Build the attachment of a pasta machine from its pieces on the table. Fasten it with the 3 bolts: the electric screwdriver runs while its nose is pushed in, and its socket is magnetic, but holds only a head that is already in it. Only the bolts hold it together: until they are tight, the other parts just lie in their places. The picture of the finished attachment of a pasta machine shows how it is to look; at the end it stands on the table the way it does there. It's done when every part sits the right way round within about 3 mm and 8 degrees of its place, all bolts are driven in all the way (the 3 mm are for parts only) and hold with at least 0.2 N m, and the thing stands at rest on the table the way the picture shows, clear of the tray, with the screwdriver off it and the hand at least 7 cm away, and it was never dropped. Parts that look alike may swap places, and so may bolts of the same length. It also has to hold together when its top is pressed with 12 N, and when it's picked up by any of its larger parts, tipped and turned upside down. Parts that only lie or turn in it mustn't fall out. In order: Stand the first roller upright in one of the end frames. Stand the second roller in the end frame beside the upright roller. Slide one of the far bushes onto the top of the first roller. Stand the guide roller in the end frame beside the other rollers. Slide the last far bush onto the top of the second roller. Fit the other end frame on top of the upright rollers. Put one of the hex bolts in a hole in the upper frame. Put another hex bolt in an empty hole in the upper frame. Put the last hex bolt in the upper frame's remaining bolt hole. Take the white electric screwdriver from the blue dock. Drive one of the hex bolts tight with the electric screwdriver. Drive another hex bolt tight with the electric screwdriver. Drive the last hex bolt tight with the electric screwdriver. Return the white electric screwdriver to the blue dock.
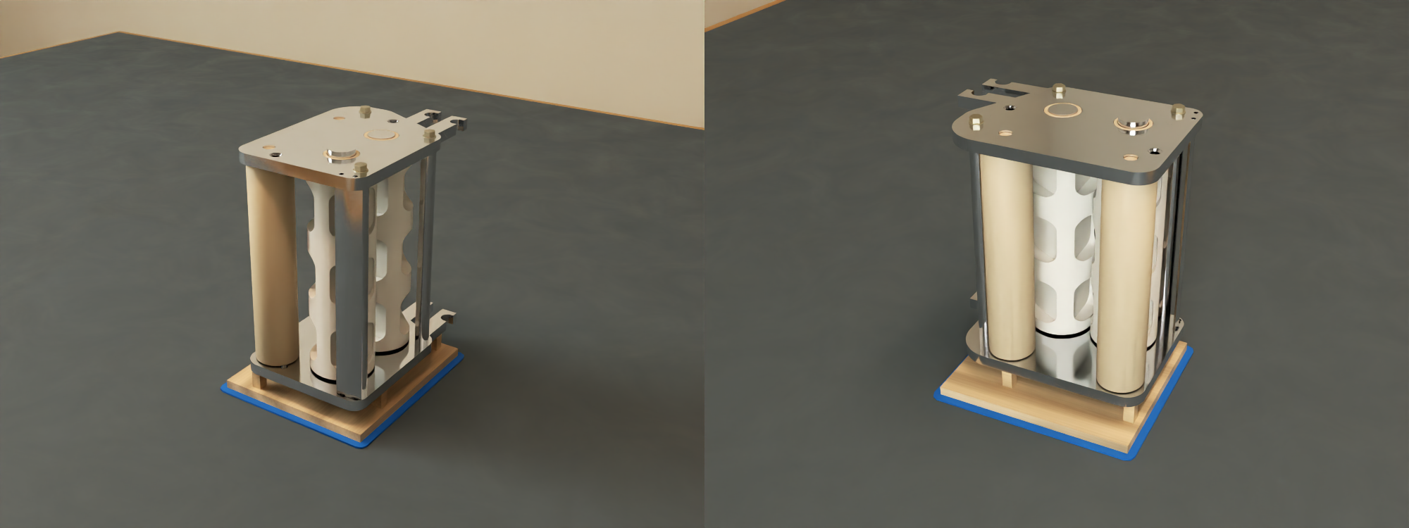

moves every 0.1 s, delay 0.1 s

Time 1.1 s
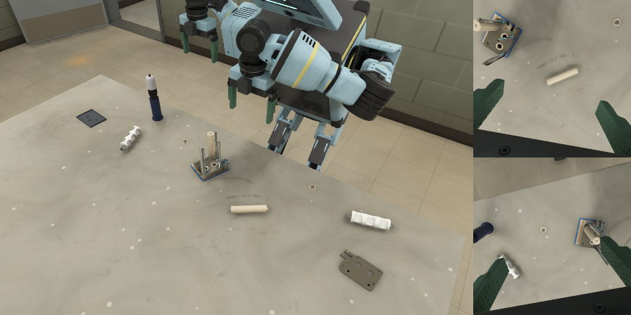C542 R469628511500600500582500443110e454572587 L510636440500600500582500443110e580610425

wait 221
R500501500 L500501500
Re499496500
L500501500
Re499489499 Le502494499
R500502500e498485498 L500502500e503492499
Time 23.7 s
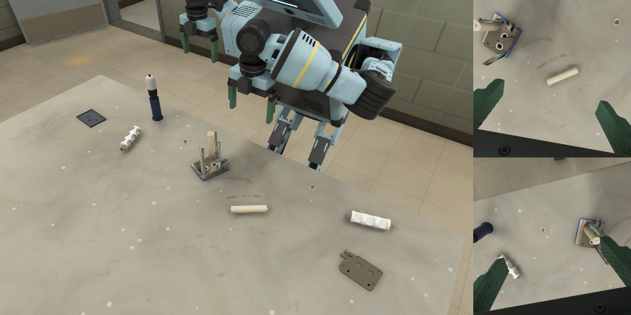C542 R469628511500600500582500443110e454571587 L510636440500600500582500443110e580610425

Re498482498 Le504489500
Re498483497 Le504491500
Re499482497 Le504490500
Re499481497 Le504489501
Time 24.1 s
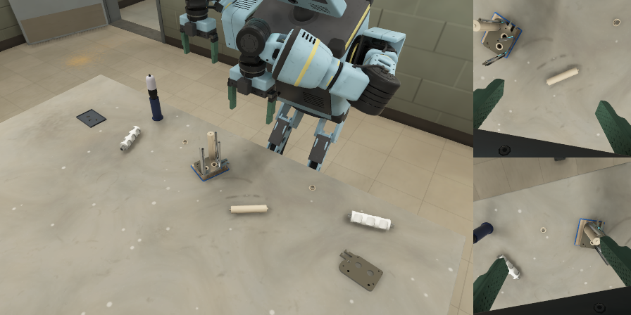C542 R469628511500600500582500443110e453564586 L510636441500600500582500443110e582606425

Re499480496 Le504488502
R500500500e499480496 Le504488502
Re500482496 Le504489503
R500500500e500484496 L500500500e503490503
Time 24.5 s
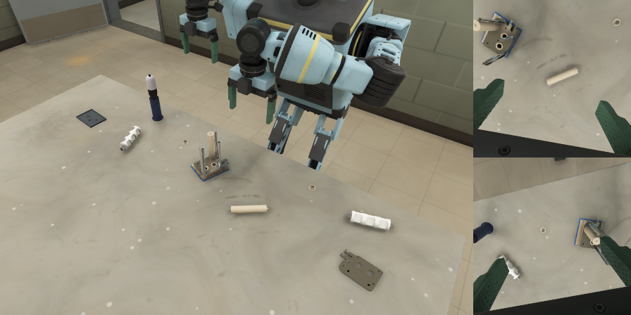C542 R469628511500600500582500443110e453555584 L510636440500600500582500443110e583601425

R500499500e501487497 L500499500
R500498500
Re500495499 L500499500e501495501
L500499500
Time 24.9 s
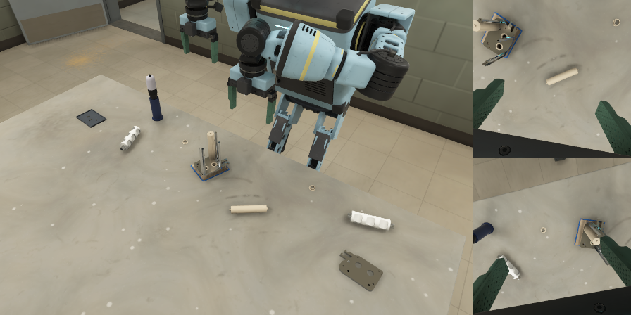C542 R469628511500600500582500443110e453550583 L510637440500600500582500443110e584597427

hold
hold
hold
hold
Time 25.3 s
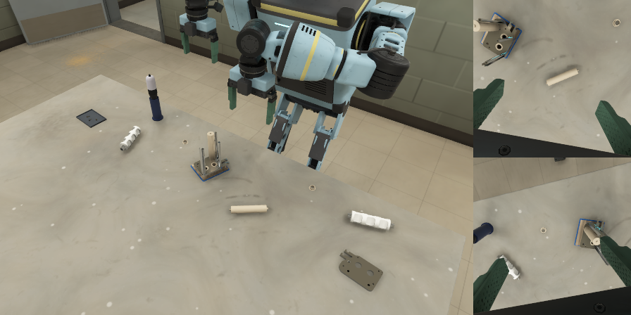C542 R469628511500600500582500443110e453549583 L510636440500600500582500443110e585597427

hold
hold
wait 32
B500498499
B501494497
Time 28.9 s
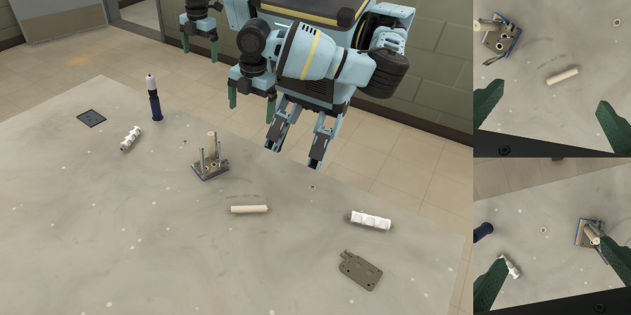C542 R469628511500600500582500443110e453549583 L510636440500600500582500443110e585596427

B502490495
B503486494
B504482492
B505478490
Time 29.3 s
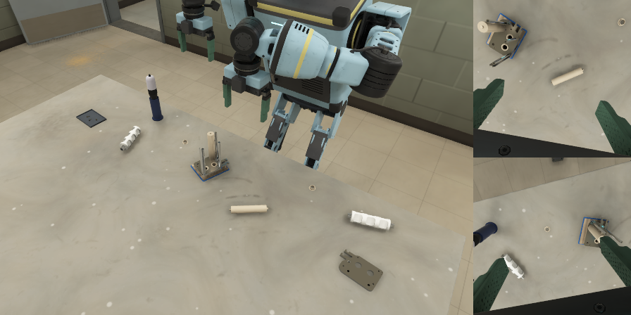C542 R465628514500600500581500442110e450549586 L505636443500600500581500442110e579596428

B505475488
B506472487
B506470486
B507468485
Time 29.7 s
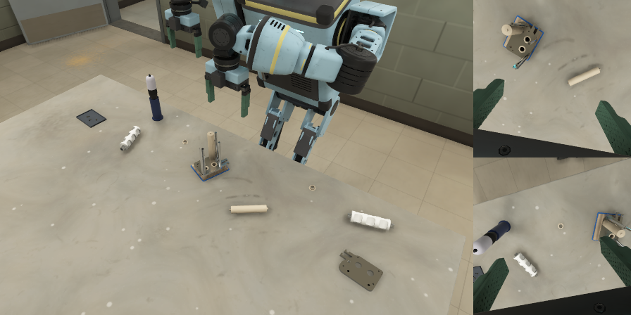C542 R454628522500600500579500439110e441549594 L491636449500600500579500439110e565596432

B507466484
B507464484
B507462483
B508461482
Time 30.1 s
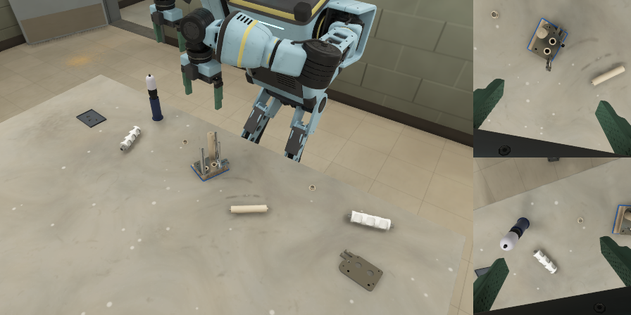C542 R437628535500600500576500435110e426549610 L470636461500600500576500435110e541596441

B508461482
B508462482
B507462483
B507463483
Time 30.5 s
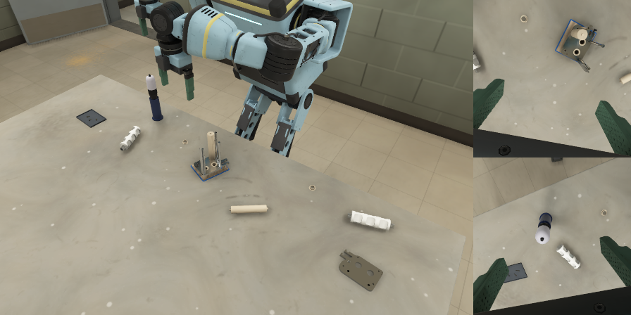C542 R423628548500600500573500432110e417549621 L452636472500600500573500431110e524596447

B507464483
B507466484
B507468486
B506471487
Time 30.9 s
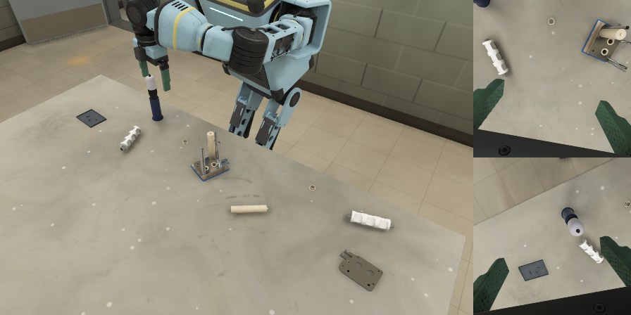C542 R408628562500600500569500428110e407549635 L434636485500600500569500428110e505596456

B505473487
B505476489
B504480491
B503484492
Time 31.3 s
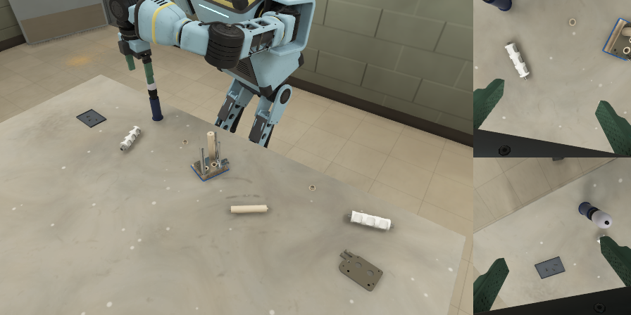C542 R398628573500600500567500425110e399549646 L420636495500600500566500425110e490596464

B503487494
B502491496
B501495498
hold
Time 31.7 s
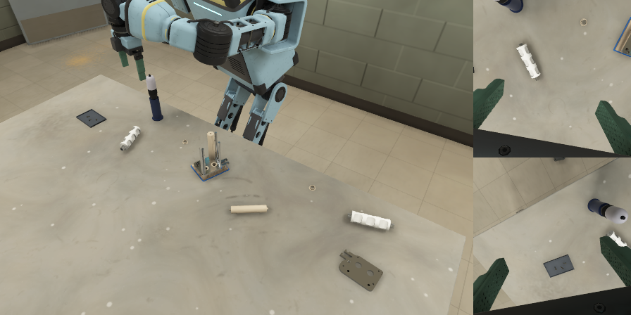C542 R393628579500600500565500424110e395549652 L414636500500600500565500424110e483596468

hold
hold
hold
hold
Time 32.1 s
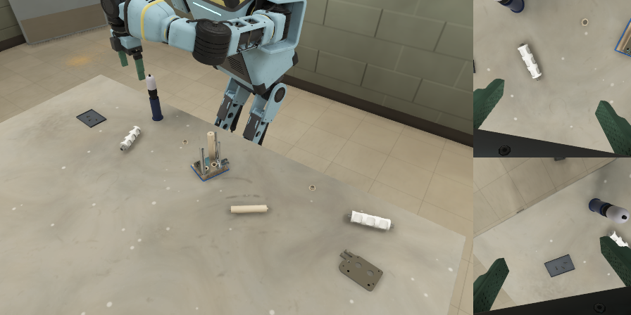C542 R393628579500600500565500424110e395549652 L414636500500600500565500424110e483596468

hold
hold
hold
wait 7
L500500500500498500500
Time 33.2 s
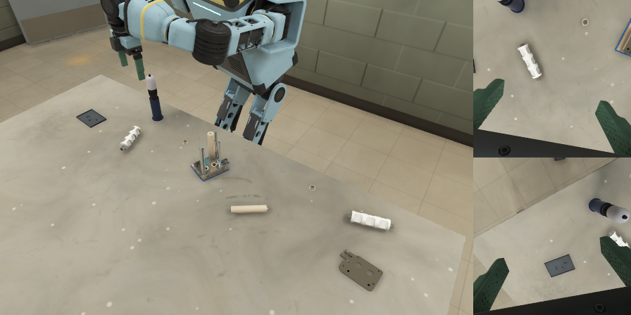C542 R393628579500600500565500424110e395549652 L414636500500600500565500424110e483596468

L500501500500496500496
L499502500499492500500
L498504501498488501500
L497504501498485501500
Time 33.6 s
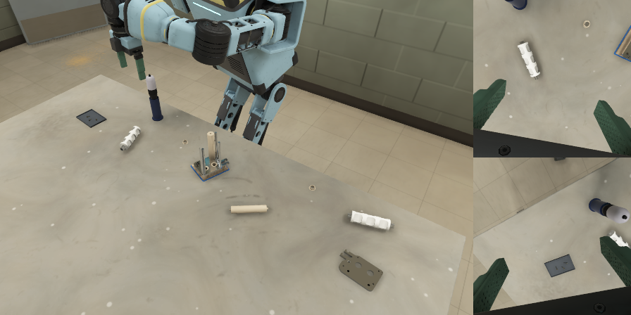C542 R393628579500600500565500424110e395549652 L413637500500600499571500430106e483596468

L497505501498482501496
L497505501498481501500
L497505501498481501500
L497505501498481502500
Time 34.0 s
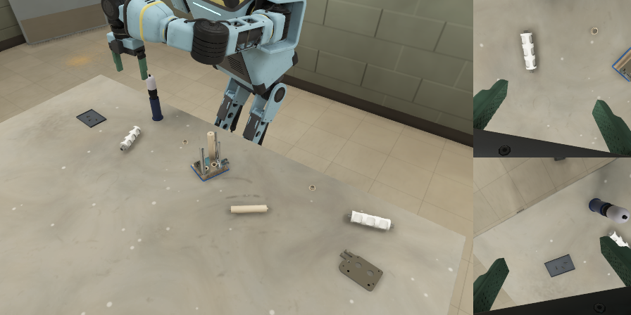C542 R393628579500600500565500424110e395549652 L412639501499600496589499455102e481597469

L497506502498481502496
L497506502498481502500
L497506501498481502500
L497506501498481502500
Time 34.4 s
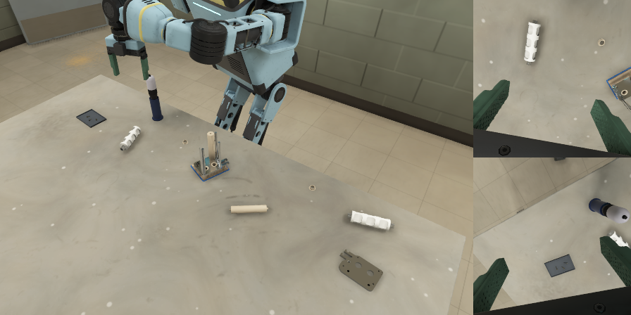C542 R393628579500600500565500424110e395549652 L411641501498600493598500479098e480597470

L497506502499481502496
L496506502499481502500
L496507501498481503500
L496507501498481503500
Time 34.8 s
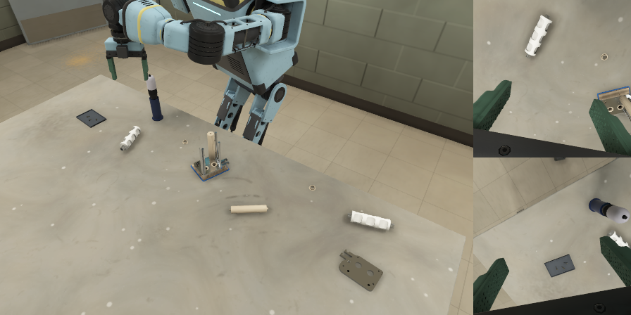C542 R393628579500600500565500424110e395549652 L409644502497599489599504511094e478598471

L497507502498481503497
L497507502498481503507
L497507503498481503500
L496507502499481503500
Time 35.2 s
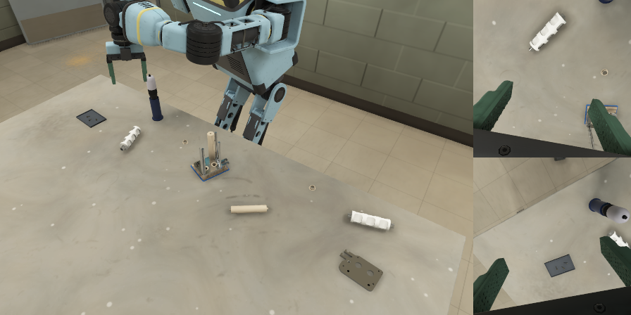C542 R393628579500600500565500424110e395549652 L408647503497599486593508535091e477599472

L496507501499482504497
L497507501498482504507
L497507502498481504500
L496507502499481504500
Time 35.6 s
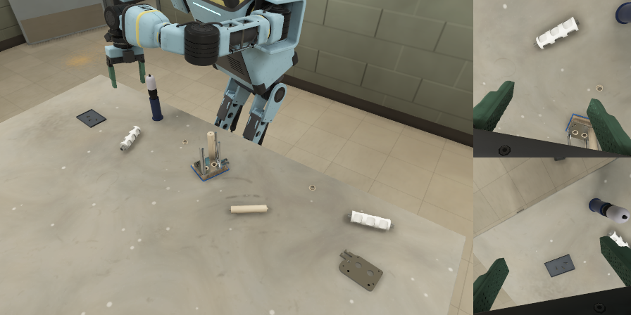C542 R393628579500600500565500424110e395549652 L407650503496598483579514560088e475600473

L496508502499481504496
L496508502498481504500
L496508502498482505500e496500504
L496509502499482505500
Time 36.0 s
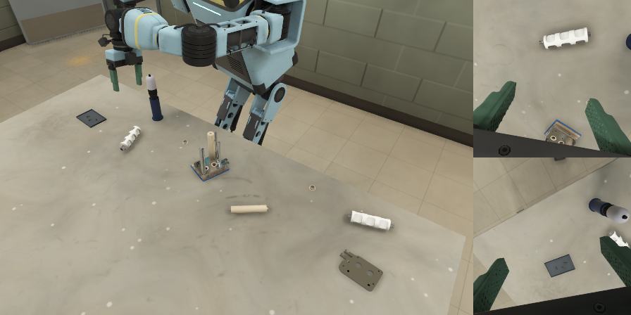C542 R393628579500600500565500424110e395549652 L405653504495598479558520579084e473601475

L497509501499481505497
L497509501499481505507
L496509501499482505500
L496509502499482505500
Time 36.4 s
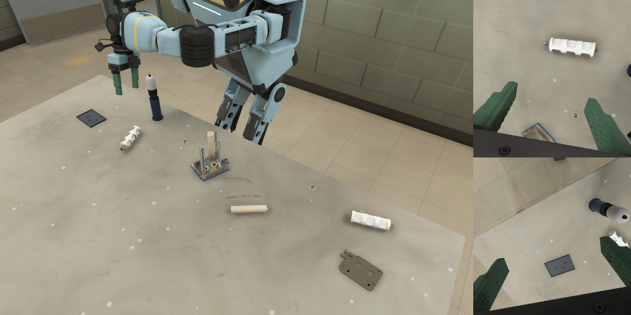C542 R393628579500600500565500424110e395549652 L404657505494597477532524592081e472603476

L497509502499482505500
L497509501499482506500
L497509501498481506503
L497509502499482506500
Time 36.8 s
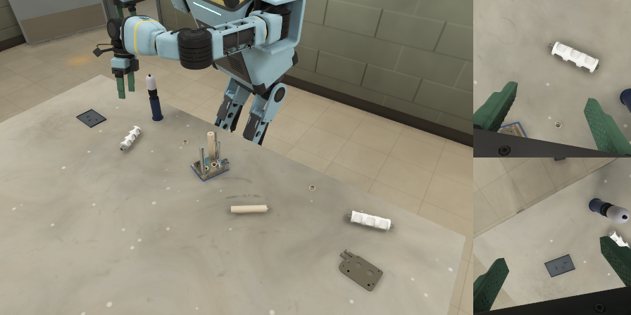C542 R393628579500600500565500424110e395549652 L402662506493596473499527596084e470606478

L496510502499482506496
L496511501499482506500
L497511501499482506500
L497510502499482507500
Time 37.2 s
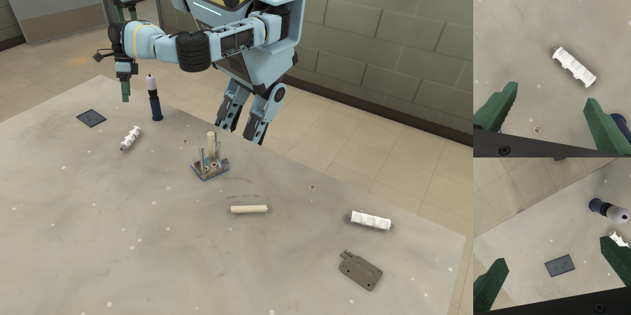C542 R393628579500600500565500424110e395549652 L400666506492595470474528593080e468608480

L497510502499482507500
L497510502499482507500
L497510502499482507500
L497511502499482507500
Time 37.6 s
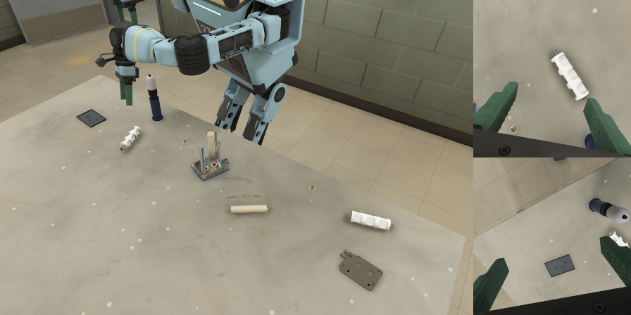C542 R393628579500600500565500424110e395549652 L399671507491594466444524580080e467613482

L497512502499482507500
L497512502500483508500
L497512502500483508500
L497513501499482508500
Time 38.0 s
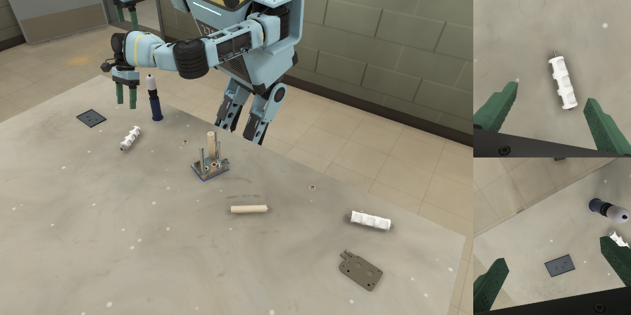C542 R393628579500600500565500424110e395549652 L398675508490593463425518564080e466616484

L497512501499482508500
L497513501500483508500
L496512501500483508500
L497512501499484507500
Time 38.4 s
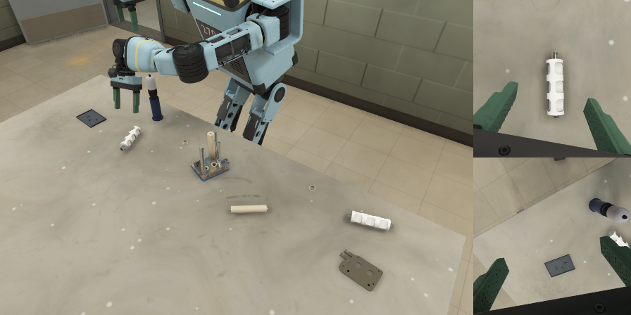C542 R393628579500600500565500424110e395549652 L396682509490591460408507539080e464622487

L498511501499487507500
L499509501500490505500
L499506500500493503500
hold
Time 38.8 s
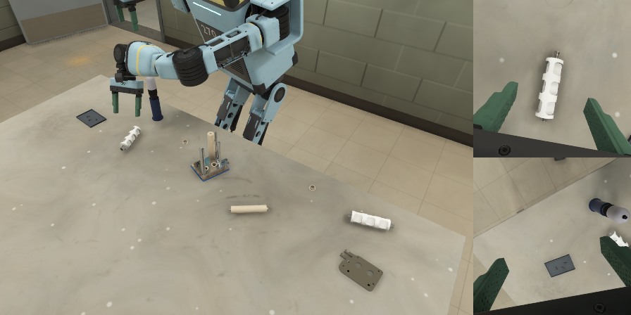C542 R393628579500600500565500424110e395549652 L395685509490590458403500524080e464625488

L500501500
hold
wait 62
L500502500501500500490
L500504501
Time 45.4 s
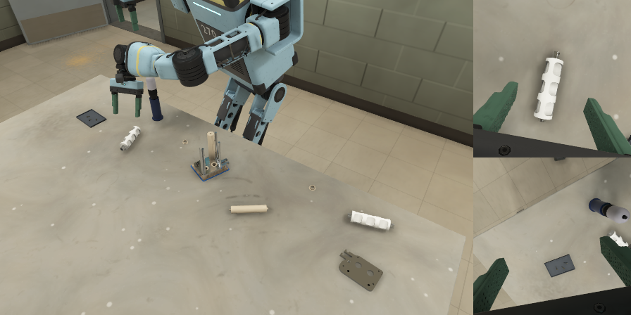C542 R393628579500600500565500424110e395549652 L395686509490590457403500523080e464625489

L500509501503500500488
L500514502505500499500
L501518502507500498491
L501521503509500498500
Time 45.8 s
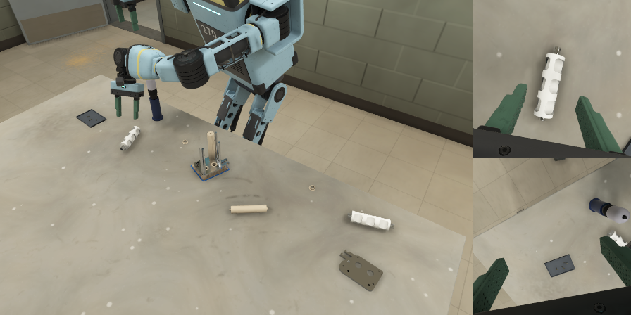C542 R393628579500600500565500424110e395549652 L395689509490592461403500523059e465627489

L501523503509500498500
L500522503507500499500
L500521503506500499500
L500519502504500499500
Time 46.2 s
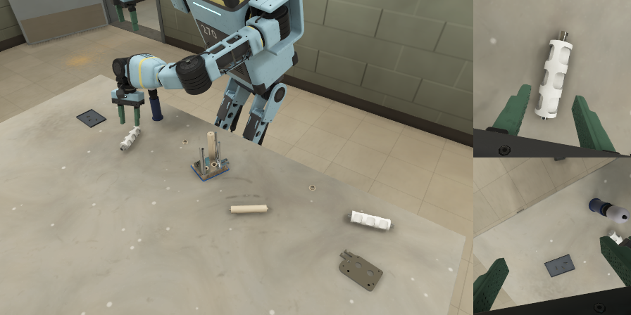C542 R393628579500600500565500424110e395549652 L396700511493596474403499523050e466634489

L500517500
L500515500
L500514499
L500512498
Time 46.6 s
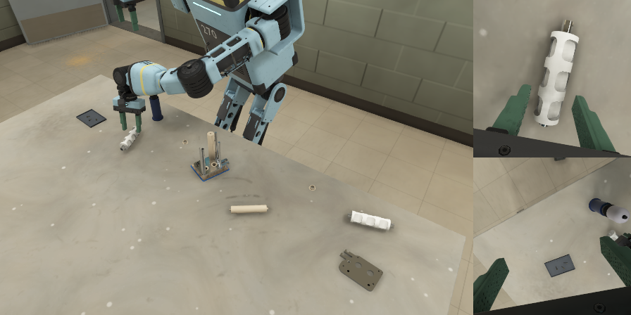C542 R393628579500600500565500424110e395549652 L396706511494597476403500523050e467637491

L500509498
L499506499
L499503500
L500502500
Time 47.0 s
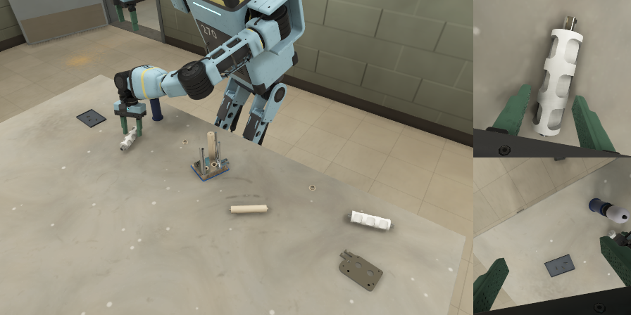C542 R393628579500600500565500424110e395549652 L396710510494597476403500523050e467639492

hold
L500501499500500500460
L500500499500500500460
L500500500500500500460
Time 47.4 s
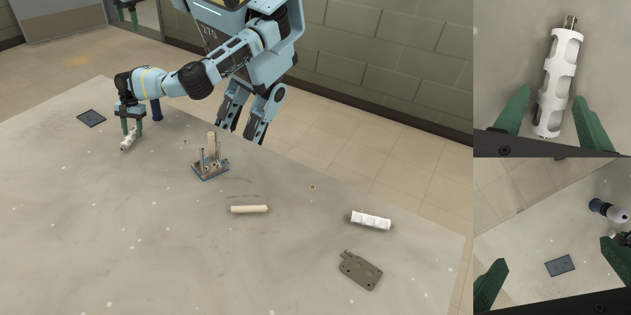C542 R393628579500600500565500424110e395549652 L395711510494597476403499523045e467639492

L500500500500500500466
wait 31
L500499500
L500497500
L500493500
L501486499
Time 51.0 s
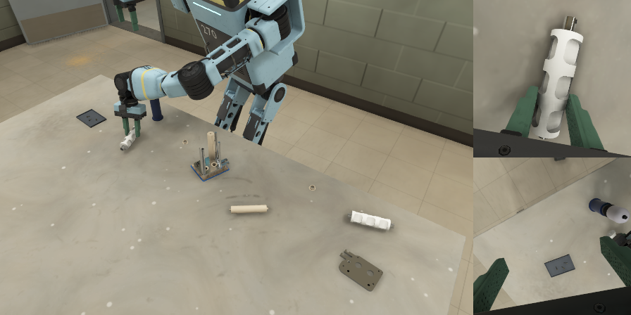C542 R393628579500600500565500424110e395549652 L396711510494597476403500523034e467639492

L503479498500499500500
L507471495501496500500
L511464493501494500500
L516459490501492501500e511480476
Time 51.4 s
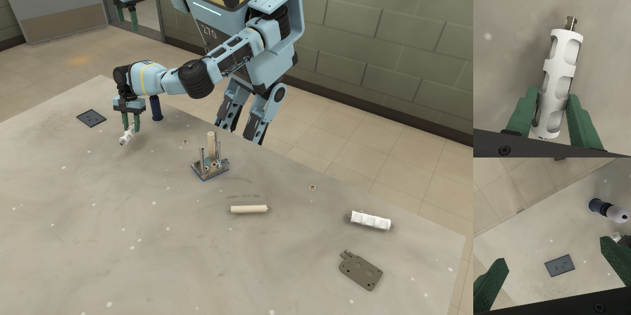C542 R392628579500600500565500424110e395549652 L397702509494597477402499520034e468635488

L521458488502491501500
L525458486502490500500
L528460483502489500500
L530463480502487500500
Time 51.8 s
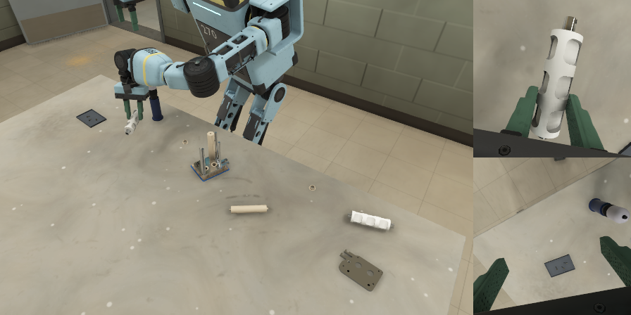C542 R393628579500600500565500424110e395549652 L407682503496598479400497505034e477626474

L532467477502487500500
L534470476502486500500e529480475
L537472476502486500500e532474475
L539475476502485500500
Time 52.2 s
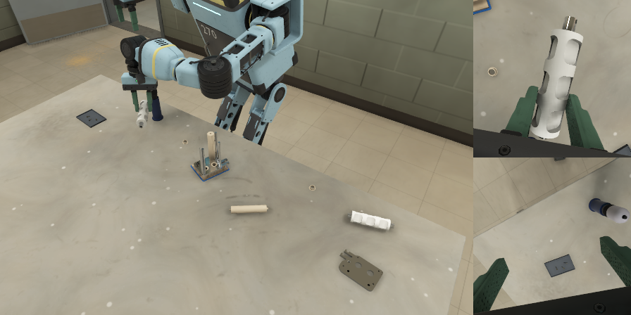C542 R393628579500600500565500424110e395549652 L419670495499598481401496488034e486620466

L540479475502485500500e538483479
L540483475501484499500e540480481
L541485474501484499500
L543488473502484499500
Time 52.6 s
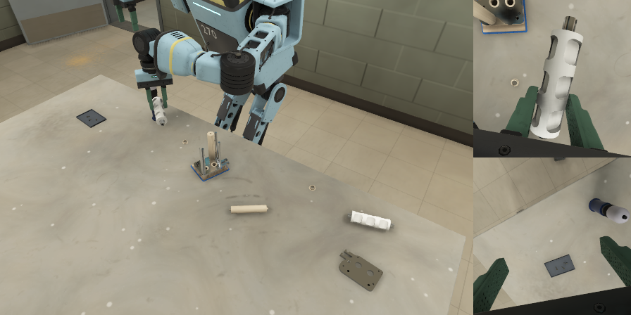C542 R393628579500600500565500424110e395549652 L436661485502599484406496466034e502612456

L544492473502483499500
L544494473501482500500
L544494473501483499500e548495495
L539496477501484499500
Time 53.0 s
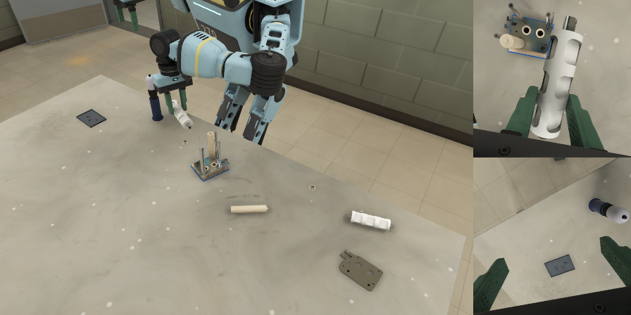C542 R393628579500600500565500424110e395549652 L455657473506599487418498443034e523610452

L532497481501486499500
L522499486500489499500
L514499491500493499500
L507500496
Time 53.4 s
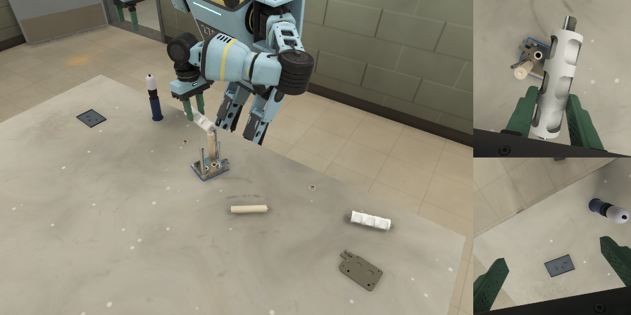C542 R393628579500600500565500424110e395549652 L469656464509599490431499428034e538609451

L502499499500499500500
hold
hold
hold
